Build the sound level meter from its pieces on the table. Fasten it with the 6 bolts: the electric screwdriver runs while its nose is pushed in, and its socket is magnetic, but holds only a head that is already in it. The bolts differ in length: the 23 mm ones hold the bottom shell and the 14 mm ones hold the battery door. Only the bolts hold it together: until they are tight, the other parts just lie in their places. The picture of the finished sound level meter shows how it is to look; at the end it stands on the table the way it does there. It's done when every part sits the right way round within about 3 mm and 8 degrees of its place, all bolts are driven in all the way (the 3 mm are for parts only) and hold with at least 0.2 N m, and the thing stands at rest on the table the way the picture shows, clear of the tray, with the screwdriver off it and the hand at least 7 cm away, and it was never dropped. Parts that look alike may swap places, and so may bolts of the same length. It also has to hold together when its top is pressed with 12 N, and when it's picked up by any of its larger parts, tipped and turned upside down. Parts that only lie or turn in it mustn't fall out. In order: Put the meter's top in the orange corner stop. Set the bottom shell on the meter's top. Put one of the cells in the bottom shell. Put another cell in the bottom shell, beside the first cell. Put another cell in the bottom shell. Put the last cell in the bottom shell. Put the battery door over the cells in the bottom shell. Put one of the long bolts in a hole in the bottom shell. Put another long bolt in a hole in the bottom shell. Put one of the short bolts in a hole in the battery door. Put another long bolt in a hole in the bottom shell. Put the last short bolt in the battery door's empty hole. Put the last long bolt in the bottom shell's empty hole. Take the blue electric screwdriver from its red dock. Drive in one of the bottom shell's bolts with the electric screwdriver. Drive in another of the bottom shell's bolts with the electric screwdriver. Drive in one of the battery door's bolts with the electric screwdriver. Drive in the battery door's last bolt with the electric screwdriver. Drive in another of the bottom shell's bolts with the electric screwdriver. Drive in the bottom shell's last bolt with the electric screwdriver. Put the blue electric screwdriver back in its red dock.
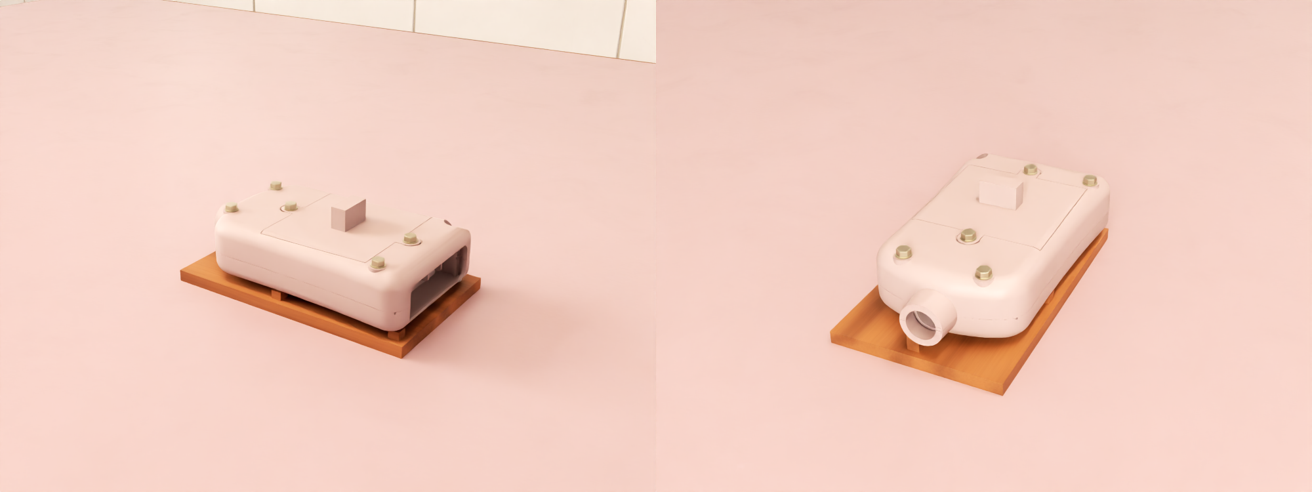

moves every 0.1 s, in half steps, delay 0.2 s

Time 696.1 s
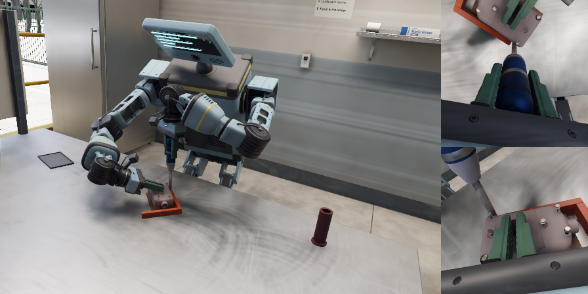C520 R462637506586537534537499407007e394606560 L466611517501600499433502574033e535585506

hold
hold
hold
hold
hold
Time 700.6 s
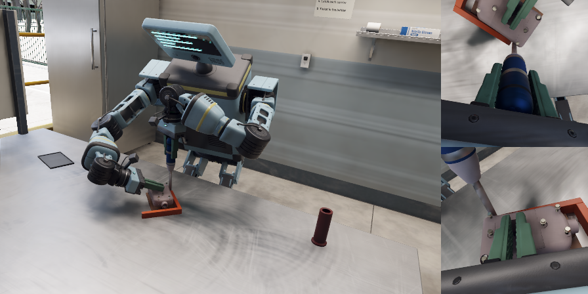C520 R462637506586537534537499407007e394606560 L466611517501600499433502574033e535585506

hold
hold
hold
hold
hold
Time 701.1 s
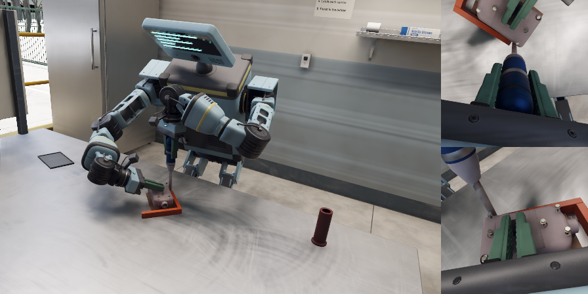C520 R462637506586537534537499407007e394606560 L466611517501600499433502574033e535585506

hold
hold
hold
hold
hold
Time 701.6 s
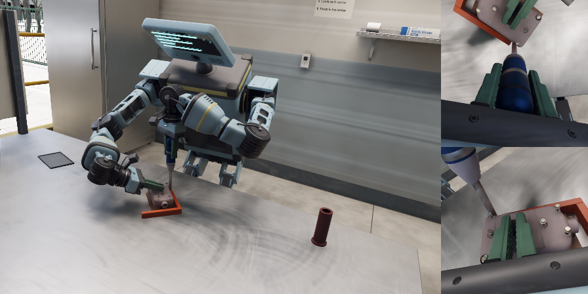C520 R462637506586537534537499407007e394606560 L466611517501600499433502574033e535585506

hold
hold
hold
hold
hold
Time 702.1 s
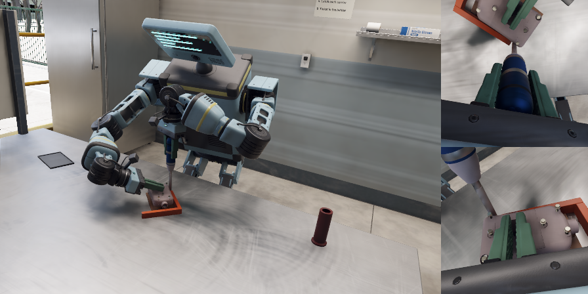C520 R462637506586537534537499407007e394606560 L466611517501600499433502574033e535585506

hold
hold
hold
hold
hold
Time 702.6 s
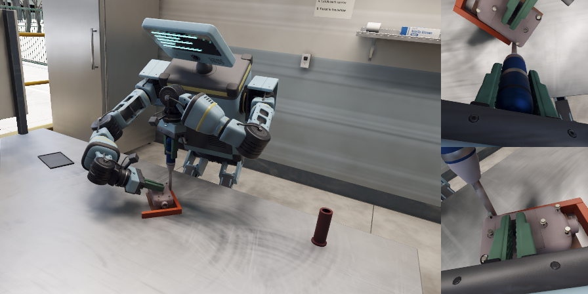C520 R462637506586537534537499407007e394606560 L466611517501600499433502574033e535585506

hold
hold
hold
hold
hold
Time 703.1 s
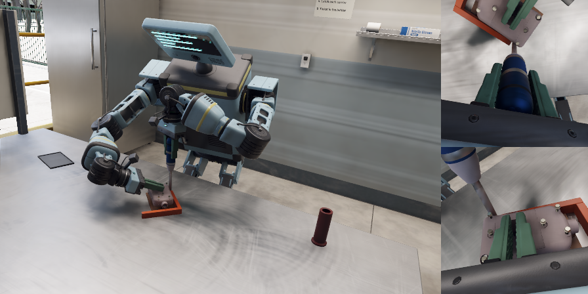C520 R462637506586537534537499407007e394606560 L466611517501600499433502574033e535585506

hold
hold
hold
hold
hold
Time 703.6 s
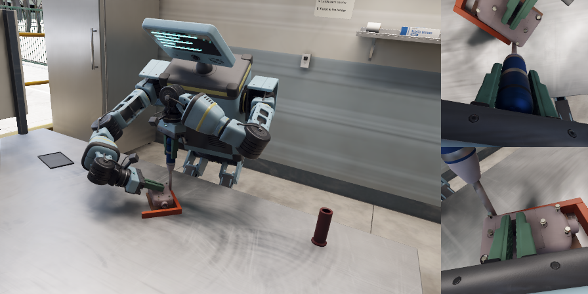C520 R462637506586537534537499407007e394606560 L466611517501600499433502574033e535585506

hold
hold
hold
hold
hold
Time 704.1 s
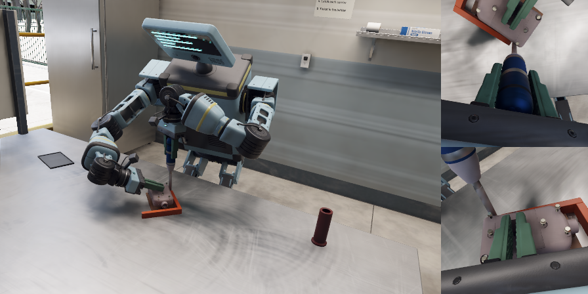C520 R462637506586537534537499407007e394606560 L466611517501600499433502574033e535585506

hold
hold
hold
hold
hold
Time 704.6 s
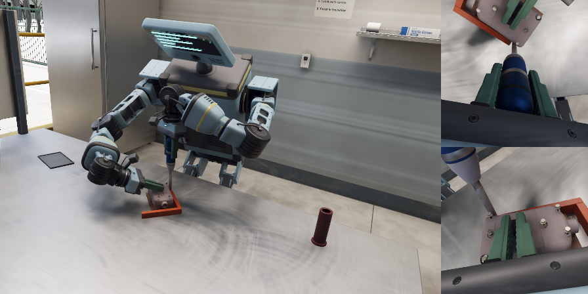C520 R462637506586537534537499407007e394606560 L466611517501600499433502574033e535585506

hold
hold
hold
hold
hold
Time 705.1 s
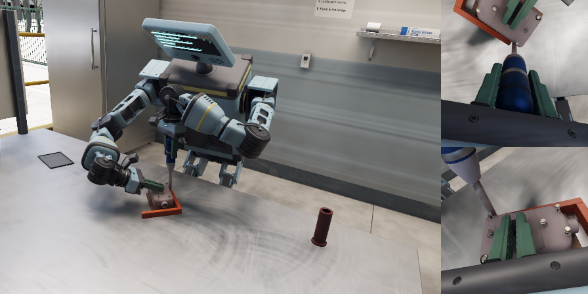C520 R462637506586537534537499407007e394606560 L466611517501600499433502574033e535585506

hold
hold
hold
hold
hold
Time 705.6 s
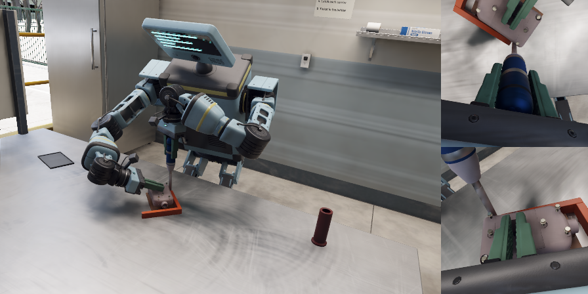C520 R462637506586537534537499407007e394606560 L466611517501600499433502574033e535585506

hold
hold
hold
hold
hold
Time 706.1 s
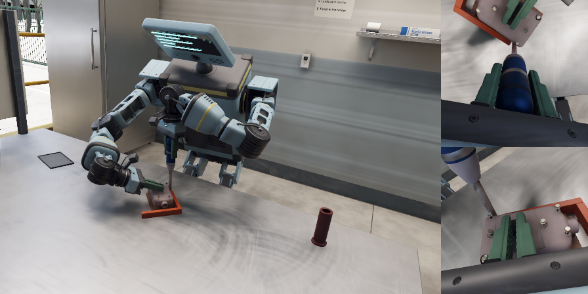C520 R462637506586537534537499407007e394606560 L466611517501600499433502574033e535585506

hold
hold
hold
hold
hold
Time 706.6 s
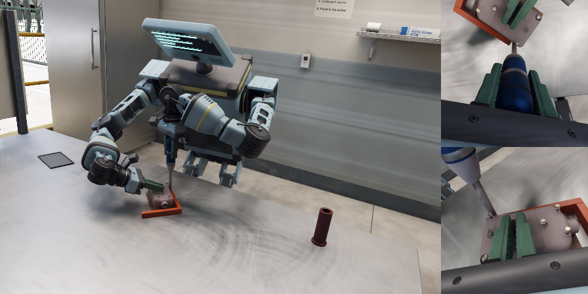C520 R462637506586537534537499407007e394606560 L466611517501600499433502574033e535585506

hold
hold
hold
hold
hold
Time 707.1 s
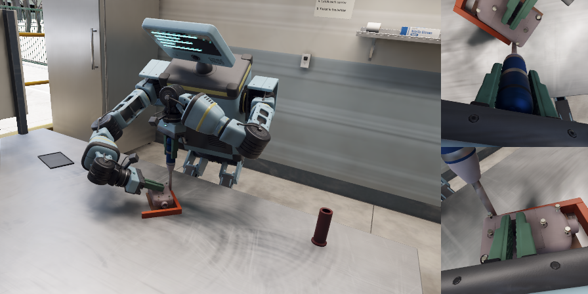C520 R462637506586537534537499407007e394606560 L466611517501600499433502574033e535585506

hold
hold
hold
hold
hold
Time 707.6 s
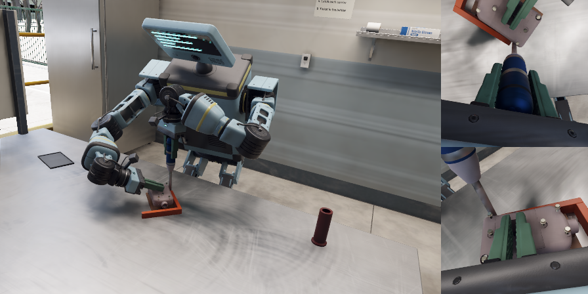C520 R462637506586537534537499407007e394606560 L466611517501600499433502574033e535585506

hold
hold
hold
hold
hold
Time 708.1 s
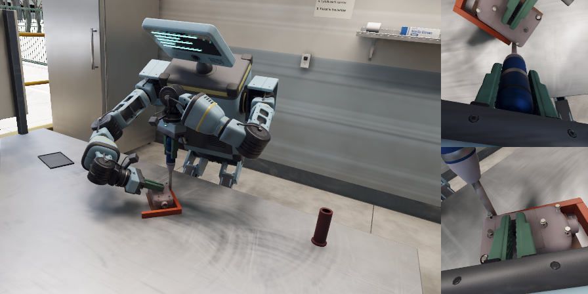C520 R462637506586537534537499407007e394606560 L466611517501600499433502574033e535585506

hold
hold
hold
L498502502e509496496
L500500502e511488494
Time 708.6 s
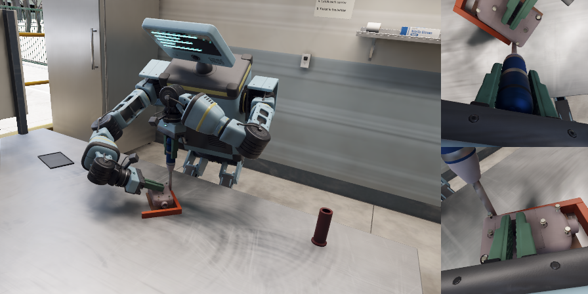C520 R462637506586537534537499407007e394606560 L466611517501600499433502574033e535585506

L502498502e513486495
L502494500e513482495
L504492501e511480496
L506486501e509476496
L506480501
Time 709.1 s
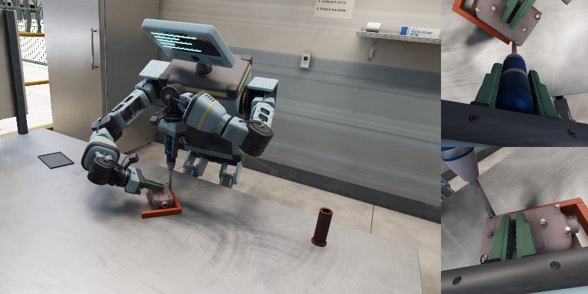C520 R462637506586537534537499407007e394606561 L466610517500600500433500574033e538581505

L504472499e505466495
L502462498e507448495
L502458498e507442497
L500456500e506440499
L500458500e504442501
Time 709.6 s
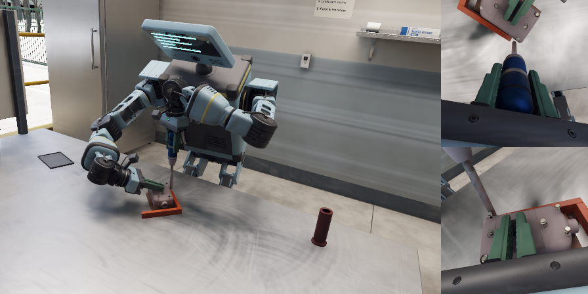C520 R462637506586537534537499407007e394606560 L467603517499600500433500574033e540570504

Re502502502 L498460500e503444505
L498466498e503452505
L498474498e503462505
L500488498
hold
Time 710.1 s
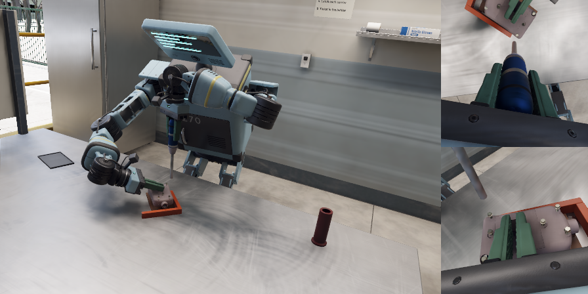C520 R462637506586537534537499407007e394607561 L467593517500600500433500574033e541557505

hold
hold
hold
hold
hold
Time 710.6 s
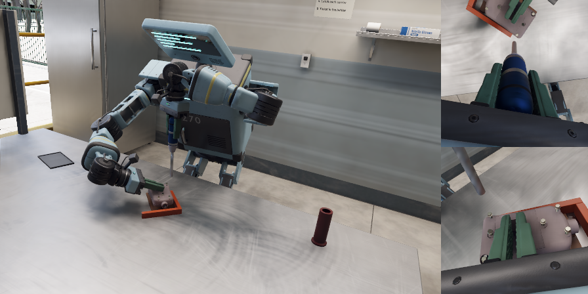C520 R462637506586537534537499407007e394606561 L467592517499600500433500574033e541556505

hold
hold
hold
hold
hold
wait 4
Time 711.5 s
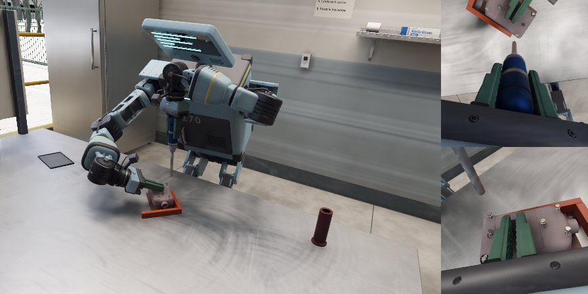C520 R462637506586537534537499407007e394606561 L467592517499600500433500574033e541556505

hold
hold
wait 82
L498500500e500492502
L496504499e500488502
L491510496e499484504
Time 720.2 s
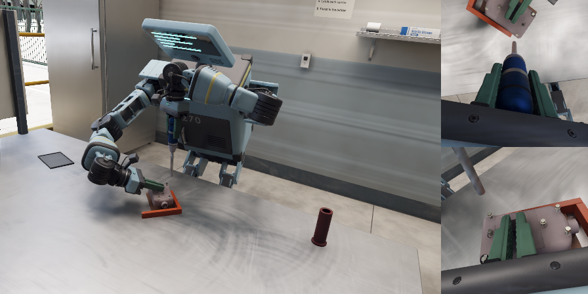C520 R462637506586537534537499407007e394607561 L466592517499600500433500574033e541555505

Re500498500 L485514493
L487518493
L489514494
L497518497
L498508498
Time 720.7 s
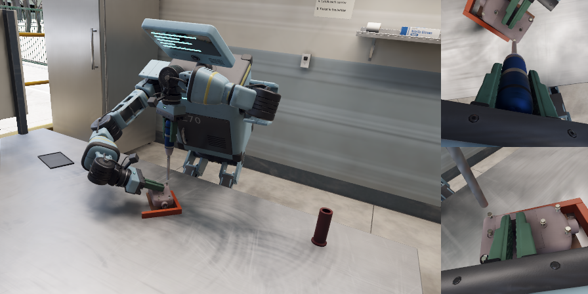C520 R462637506586537534537499407007e394606561 L463597516500600500433500574033e539554505

L500502500
hold
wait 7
L500500498
L500504498
L500506498
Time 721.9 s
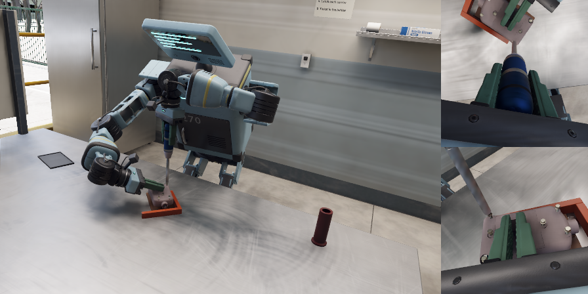C520 R462637506586537534537499407007e394606561 L463598516499600500433500574033e539555505

L500504498
L500506498
L500508500
hold
hold
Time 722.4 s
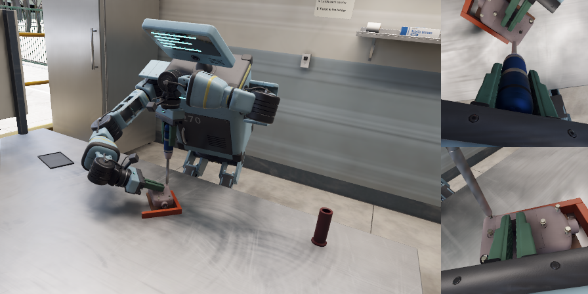C520 R462637506586537534537499407007e394606560 L463598515499600500433500574033e539555505

L500508498
hold
hold
hold
L500508500
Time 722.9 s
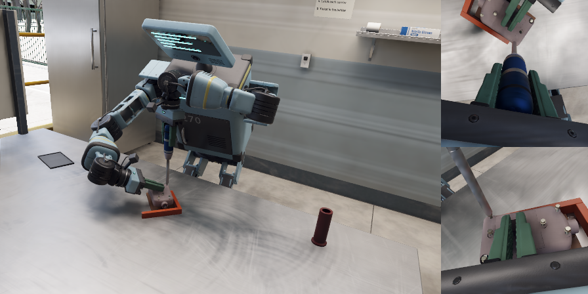C520 R462637506586537534537499407007e394606561 L463599515499600500433500574033e539555505

hold
L500508500
hold
hold
hold
hold
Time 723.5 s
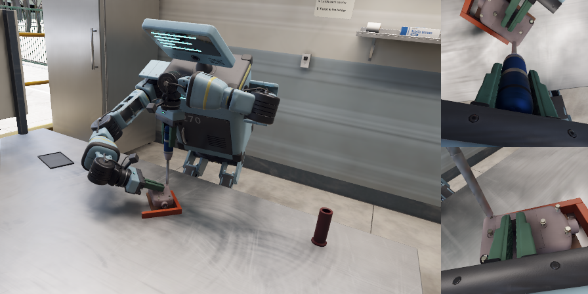C520 R462637506586537534537499407007e394606561 L463599515499600500433500574033e539556505

hold
hold
Le481598494
hold
L500502498500498502500
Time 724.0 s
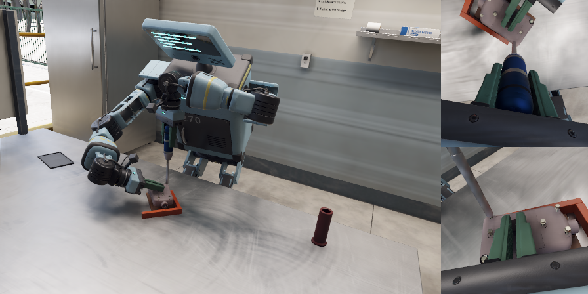C520 R462637506586537534537499407007e394606560 L463599515500600499433500574032e538563504

L500494500e506484499
L500496500
hold
hold
hold
